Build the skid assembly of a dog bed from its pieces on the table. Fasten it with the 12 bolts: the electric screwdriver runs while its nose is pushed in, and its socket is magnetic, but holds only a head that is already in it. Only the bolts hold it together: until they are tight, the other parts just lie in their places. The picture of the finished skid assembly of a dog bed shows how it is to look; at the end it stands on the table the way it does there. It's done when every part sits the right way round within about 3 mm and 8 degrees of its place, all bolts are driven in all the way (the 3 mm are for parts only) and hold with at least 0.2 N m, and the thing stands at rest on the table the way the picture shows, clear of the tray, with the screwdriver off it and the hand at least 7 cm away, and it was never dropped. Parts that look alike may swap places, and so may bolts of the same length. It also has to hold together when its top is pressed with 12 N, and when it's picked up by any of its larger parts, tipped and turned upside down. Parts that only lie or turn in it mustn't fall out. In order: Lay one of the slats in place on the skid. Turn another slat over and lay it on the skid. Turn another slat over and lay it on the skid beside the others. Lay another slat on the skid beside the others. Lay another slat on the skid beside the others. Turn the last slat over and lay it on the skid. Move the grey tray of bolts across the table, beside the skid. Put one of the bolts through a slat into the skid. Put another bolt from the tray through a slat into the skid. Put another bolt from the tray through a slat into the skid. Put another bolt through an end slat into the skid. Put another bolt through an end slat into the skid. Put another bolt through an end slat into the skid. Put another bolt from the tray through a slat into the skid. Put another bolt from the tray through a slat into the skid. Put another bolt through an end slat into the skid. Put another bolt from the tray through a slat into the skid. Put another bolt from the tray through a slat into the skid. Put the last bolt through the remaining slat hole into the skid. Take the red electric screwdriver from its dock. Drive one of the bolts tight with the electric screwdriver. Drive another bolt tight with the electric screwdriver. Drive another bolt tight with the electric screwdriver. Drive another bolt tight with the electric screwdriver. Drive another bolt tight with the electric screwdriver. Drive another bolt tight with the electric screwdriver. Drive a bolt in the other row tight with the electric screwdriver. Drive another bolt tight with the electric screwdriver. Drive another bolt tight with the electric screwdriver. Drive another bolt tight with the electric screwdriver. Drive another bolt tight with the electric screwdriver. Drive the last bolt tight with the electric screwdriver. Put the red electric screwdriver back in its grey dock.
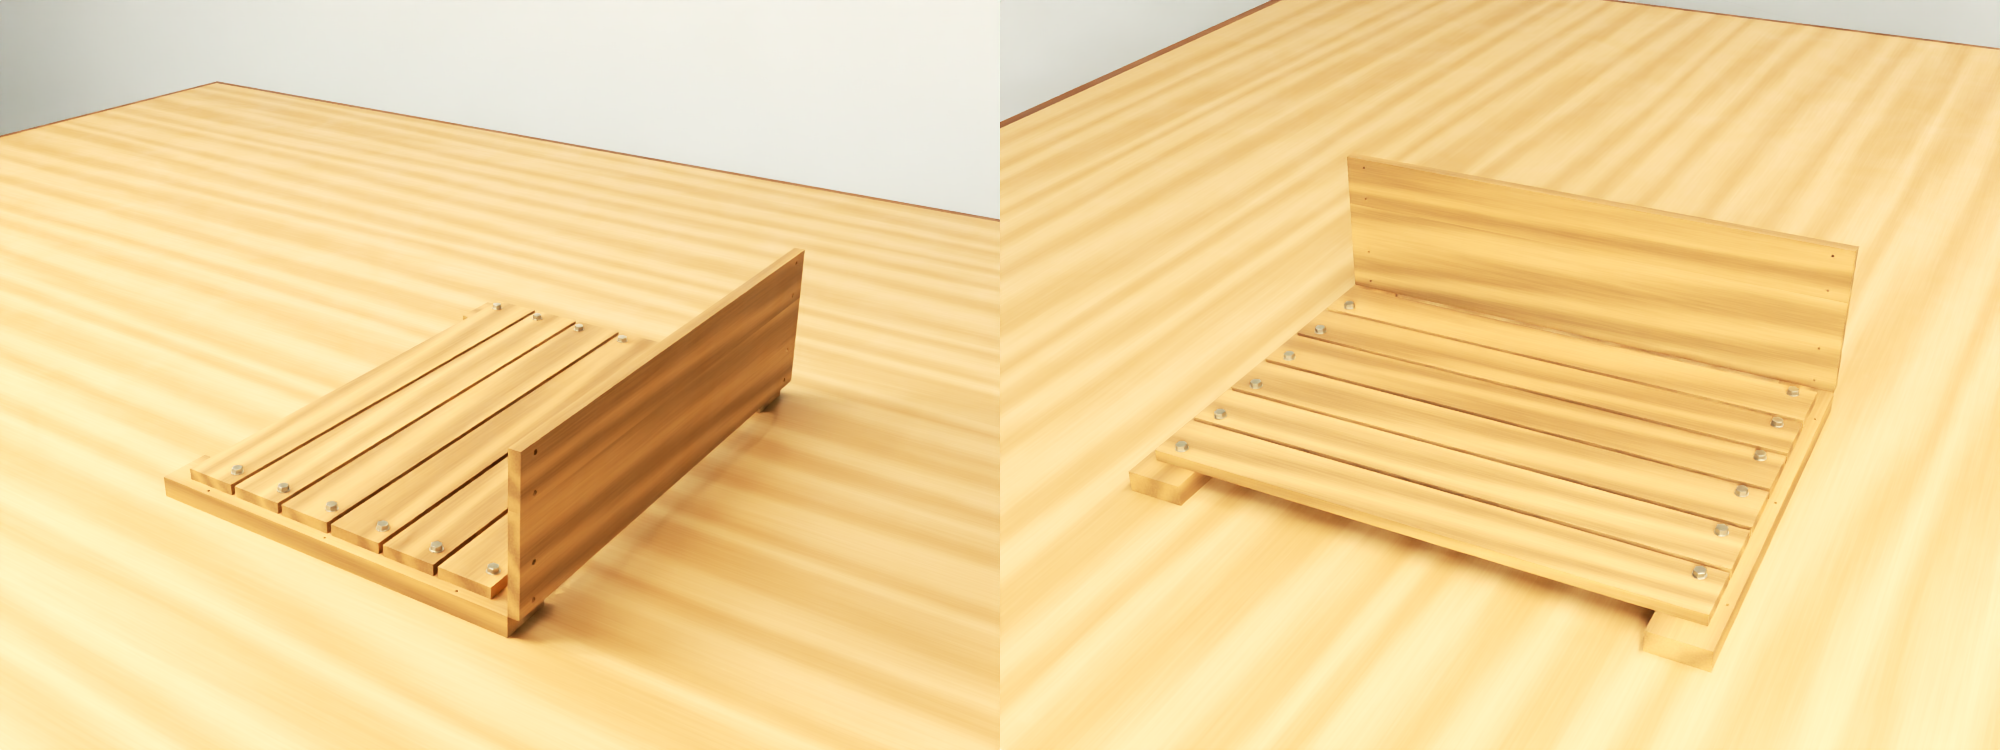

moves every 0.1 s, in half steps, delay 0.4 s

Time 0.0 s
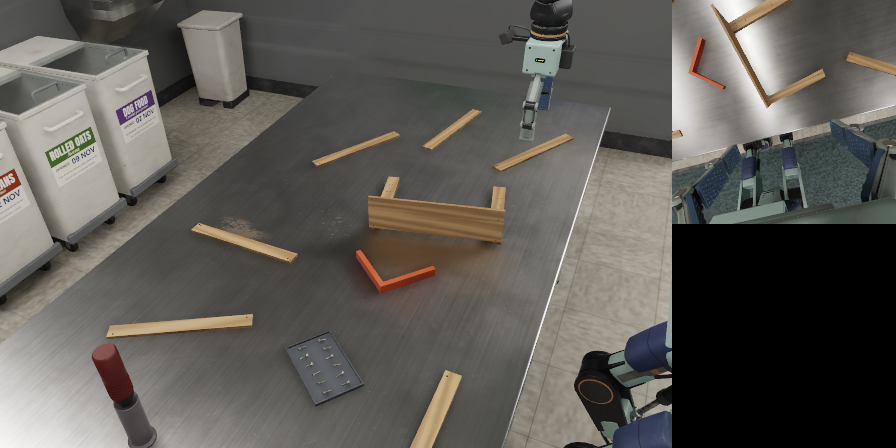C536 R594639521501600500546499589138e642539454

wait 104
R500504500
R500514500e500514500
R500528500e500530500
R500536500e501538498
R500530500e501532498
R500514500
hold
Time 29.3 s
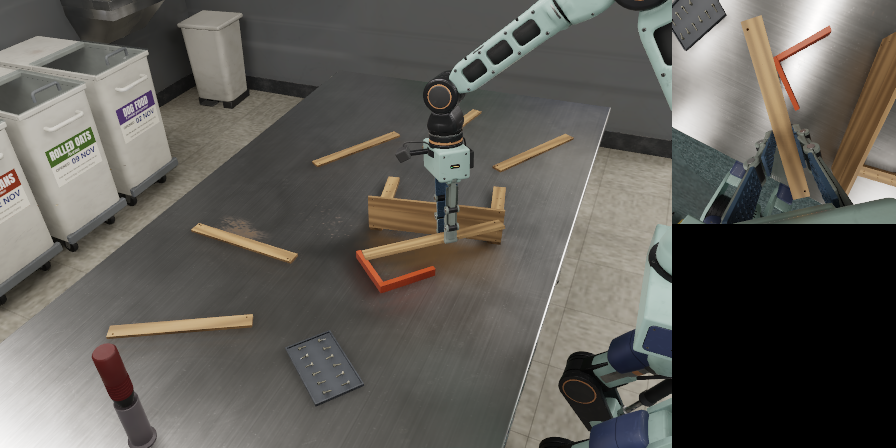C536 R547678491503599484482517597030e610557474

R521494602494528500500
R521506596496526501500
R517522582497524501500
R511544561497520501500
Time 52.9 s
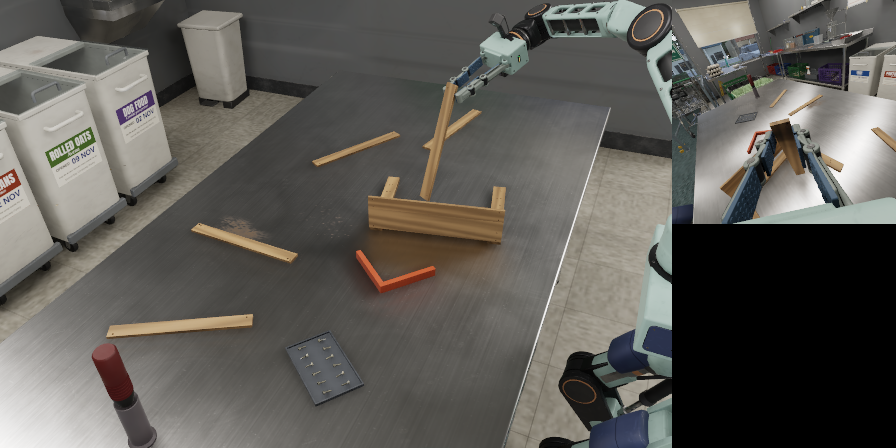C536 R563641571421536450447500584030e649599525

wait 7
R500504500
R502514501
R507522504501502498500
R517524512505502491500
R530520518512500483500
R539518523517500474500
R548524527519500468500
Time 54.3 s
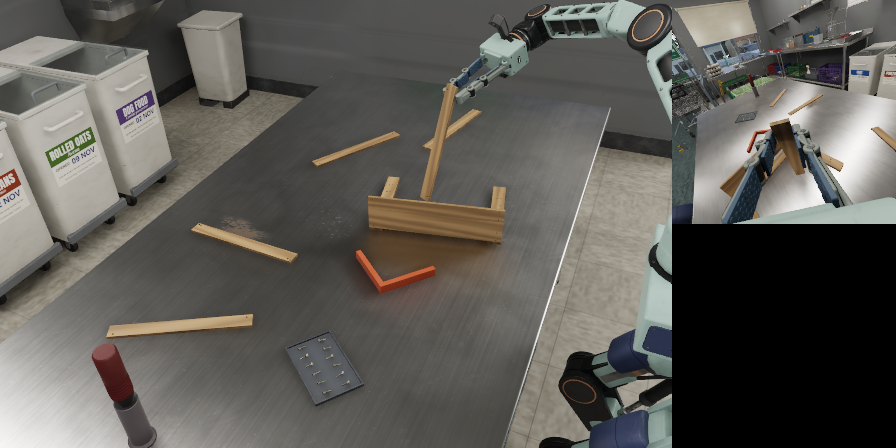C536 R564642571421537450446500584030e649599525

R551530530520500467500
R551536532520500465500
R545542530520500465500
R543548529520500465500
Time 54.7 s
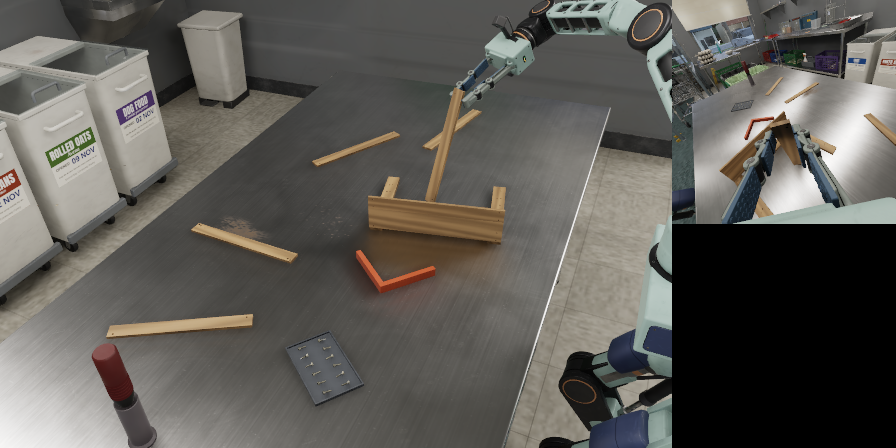C536 R571646575427551455447499585031e648597524

R541554529520498465500
R537560527520498465500
R535564527520500465500
R535570527520500465500
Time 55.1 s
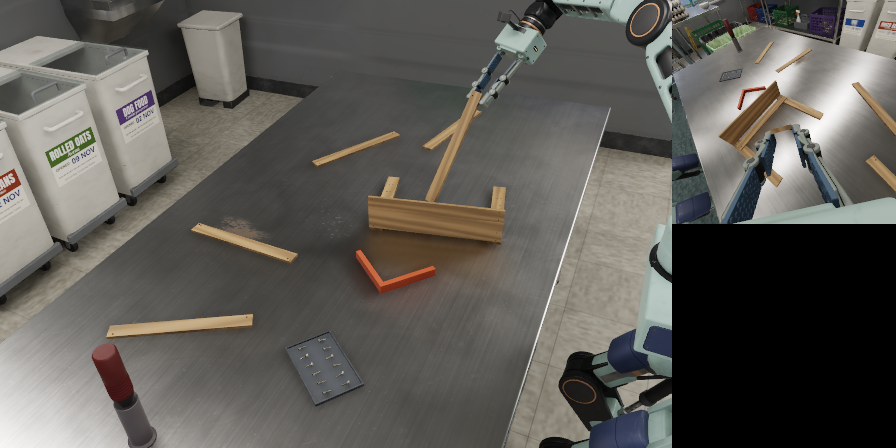C536 R581650581439570463448499585031e646594523

R543562529522500467500
R542568527521500469500
R537576523518500470500
R533580522518500472500
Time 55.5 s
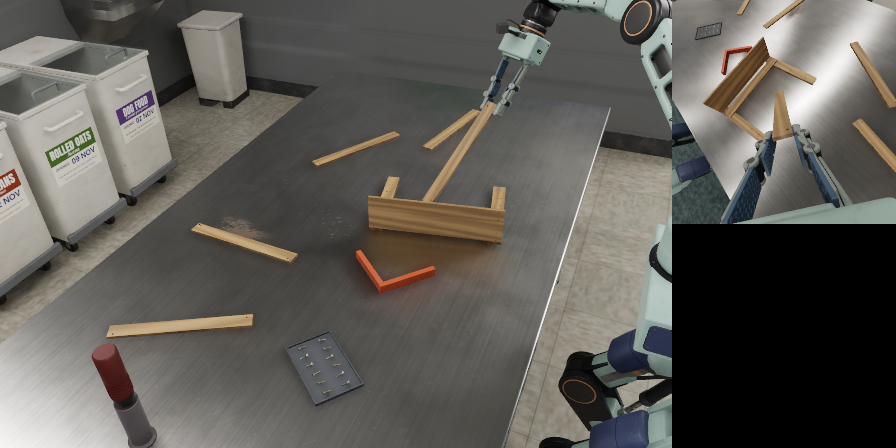C536 R591663588461589476447500585031e641591521

R530584518516500476500
R523582514515500480500
R515578511512500483500
R510570508509500486500
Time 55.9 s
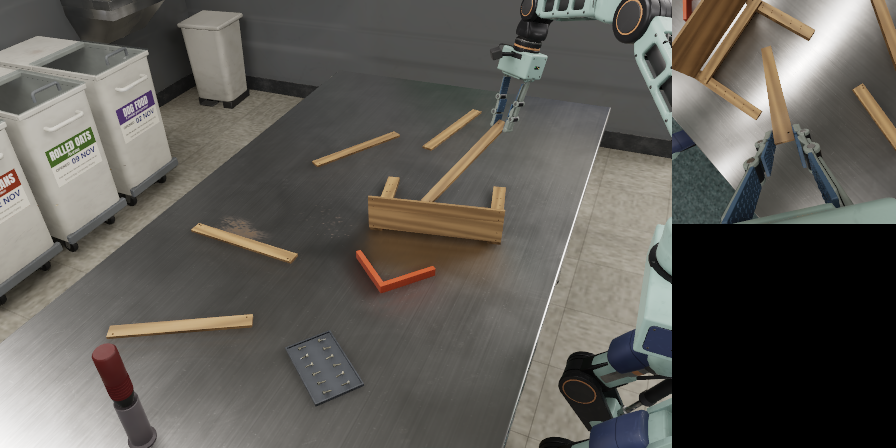C536 R599676593479597487447499585031e638590520

R505560504505500491500
R501550503504500493500
R502540501
R500528500
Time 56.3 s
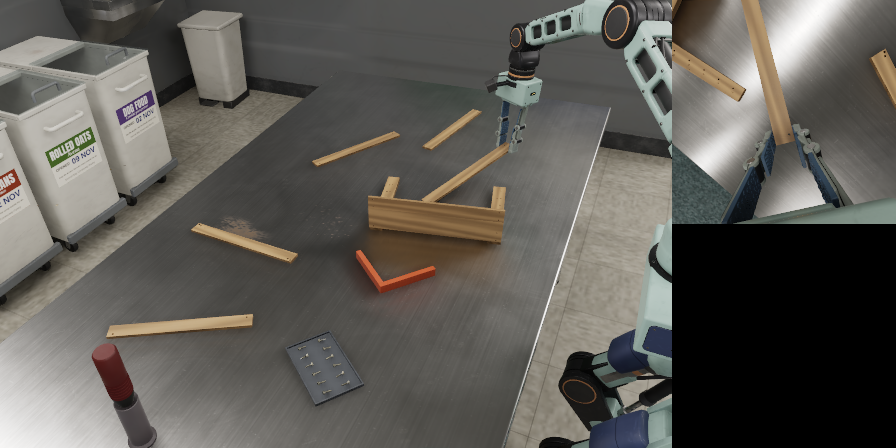C536 R604695597495600498446499584031e632593521

R501516498503500499500
R500506500503500499517
R500500500501500498500
hold
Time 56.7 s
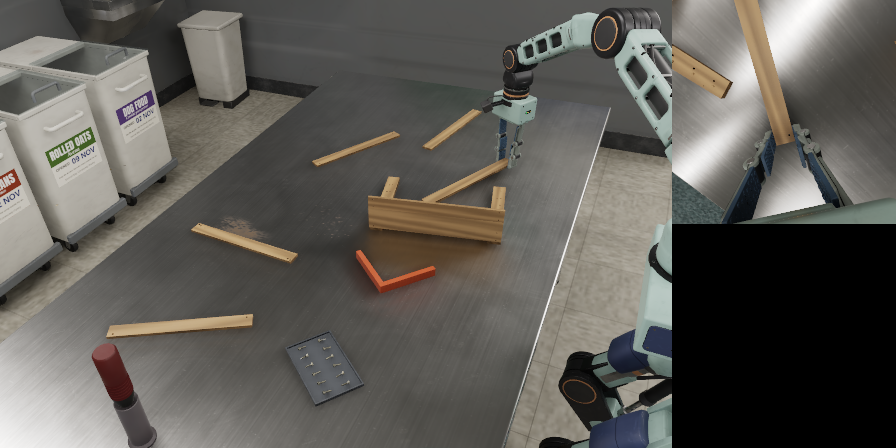C536 R605705597499600500446499584031e630597523

hold
hold
hold
hold
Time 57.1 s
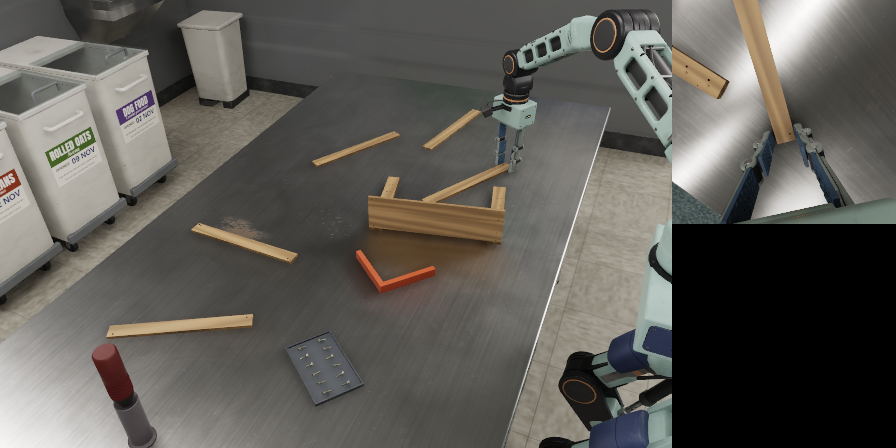C536 R605707597499600501447499585049e630597523

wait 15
R500498500
R500494500
R489488494
R470484482
R453482471
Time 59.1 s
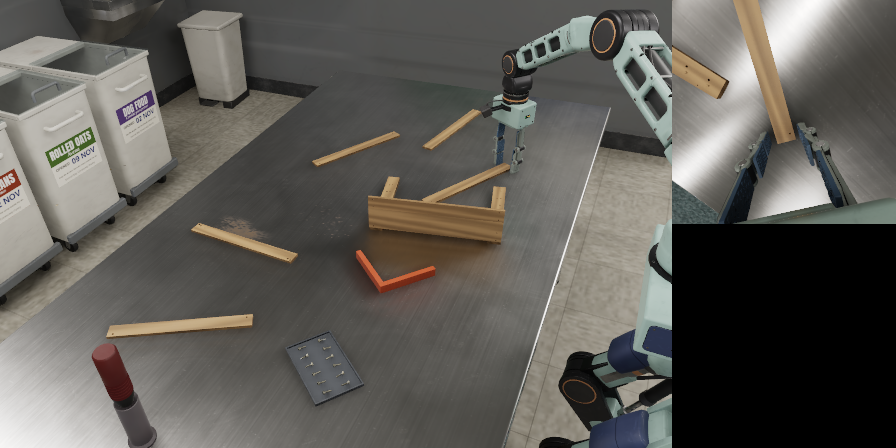C536 R605706597499600501447499584048e630597523

R444484465
R441486463
R441490463
R444496466
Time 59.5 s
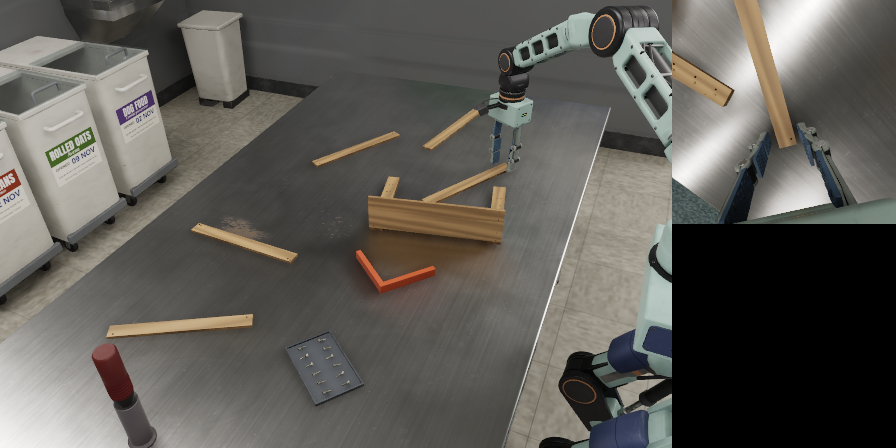C536 R601704594499600501447499584048e629595521

R451500471
R465506478
R485514489
R497516497
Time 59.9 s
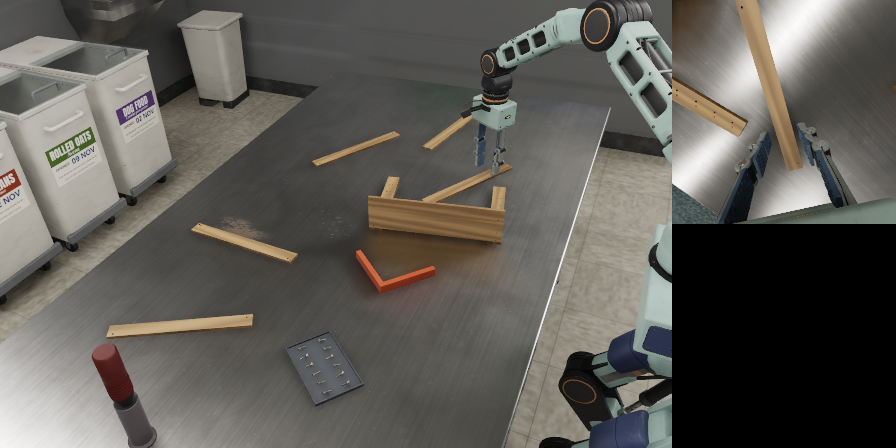C536 R587701586500600501447499584048e621590516

hold
hold
hold
hold
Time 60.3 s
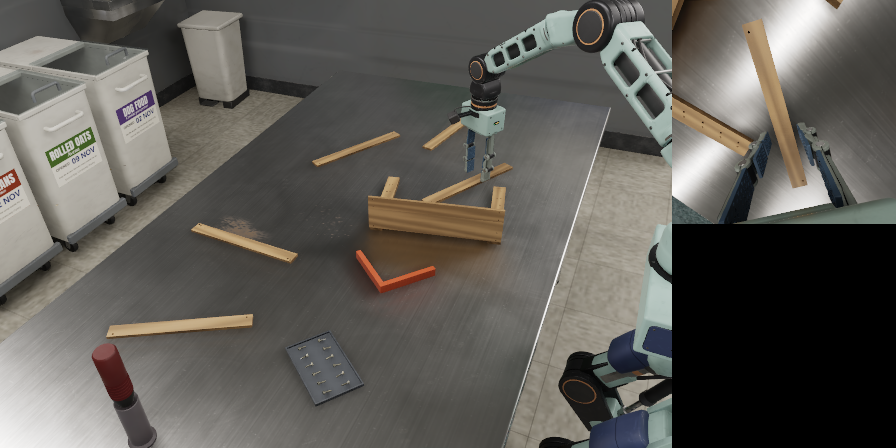C536 R582703583500600501447499585048e618590515

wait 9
R500504500
R500506500
R500510500
R500512500
R500512500
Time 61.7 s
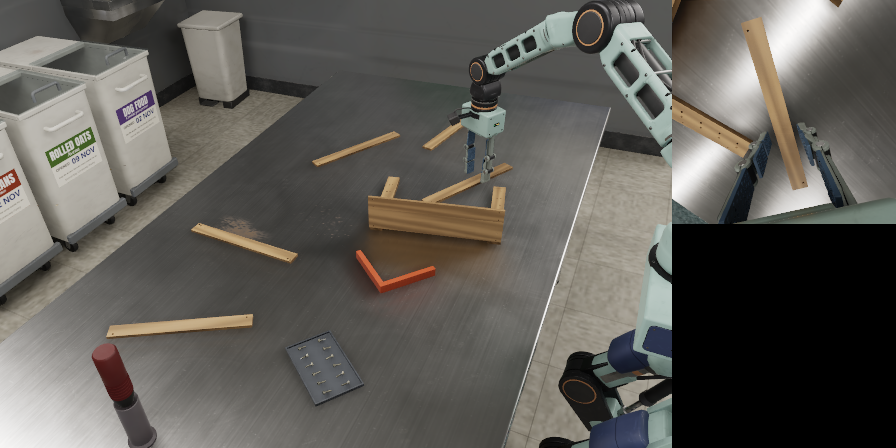C536 R582704583499600501447499584048e619590516

R500510500
R498510499
R498510499
R500500500
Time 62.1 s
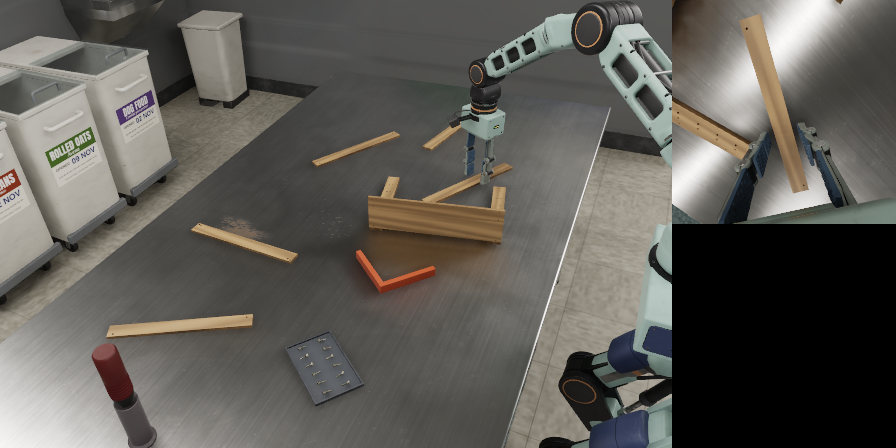C536 R582706583499600501447499584048e618591516

hold
hold
hold
hold
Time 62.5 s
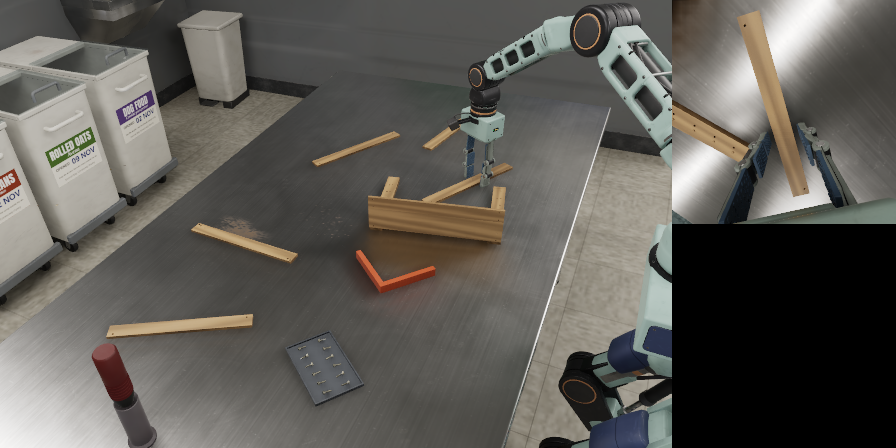C536 R582707583500600501447499584048e618592517

hold
R498500499500500500468
hold
hold
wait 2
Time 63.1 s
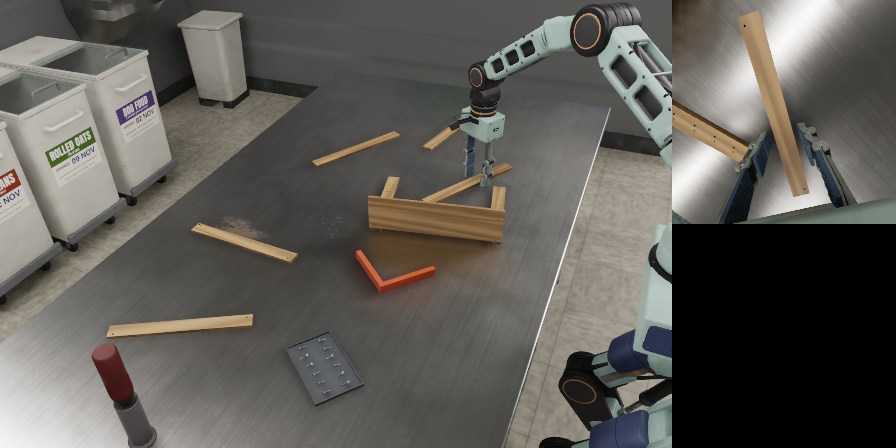C536 R582707583499600501446499584048e618592517

hold
hold
hold
hold
